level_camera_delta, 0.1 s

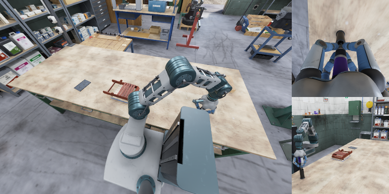R 413 637 344, 9 100 1, 67 -7 74, 23, tips 0 -20 156, 22 0 156, 0 22 155, -21 0 154. Base. Head -75 54. Camera 778, 0 81 59, 100 0 0

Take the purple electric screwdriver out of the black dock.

R500515501500500500485t501525486i461495472m506464474r534495475 B500500500
